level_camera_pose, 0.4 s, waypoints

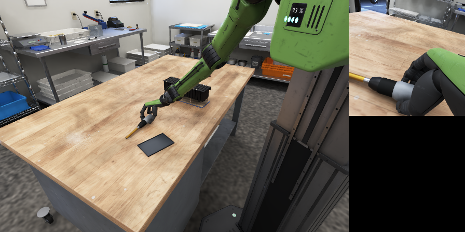R -152 588 880, -32 91 -28, -86 -15 50, 28, tips 15 25 124, 24 69 125, 6 67 125, -11 43 56. Base. Camera 606, 0 54 84, 100 0 0
R462647470468591472414485550028t500500500i500500500m500500500r500500500 B500500500

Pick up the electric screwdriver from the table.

R462639470471591469413489548013t501519495i499489497m500490497
